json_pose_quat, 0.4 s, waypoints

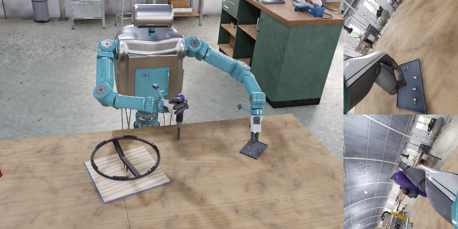R 702 57 381, 23 88 42, 97 -25 -2, 0, tips 65 96 78, 21 30 78, 5 27 64. L 598 440 48, 1 7 -100, -95 32 1, 0, tips 18 -41 105, 19 -54 107, 6 -45 62. Base. Camera 1921 -370 1093, -82 23 -52, 24 97 5
{"right": {"position": [0.702, 0.057, 0.381], "rotation": [0.520, -0.431, -0.326, -0.662], "gripper": 0.000, "thumb": [0.065, 0.096, 0.078], "index": [0.021, 0.030, 0.078], "middle": [0.005, 0.027, 0.064]}, "left": {"position": [0.598, 0.440, 0.048], "rotation": [0.027, -0.584, 0.811, 0.025], "gripper": 0.000, "thumb": [0.018, -0.041, 0.105], "index": [0.019, -0.054, 0.107], "middle": [0.006, -0.045, 0.062]}, "base": [0.000, 0.000, 0.000]}

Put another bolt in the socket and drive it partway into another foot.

{"right": {"position": [0.695, 0.069, 0.422], "rotation": [0.527, -0.417, -0.334, -0.660], "thumb": [0.064, 0.095, 0.080], "index": [0.022, 0.031, 0.066], "middle": [0.006, 0.033, 0.057]}, "left": {"position": [0.606, 0.386, 0.117], "rotation": [0.149, -0.534, 0.830, 0.064], "thumb": [0.018, -0.043, 0.104], "index": [0.020, -0.051, 0.105], "middle": [0.007, -0.045, 0.062]}}
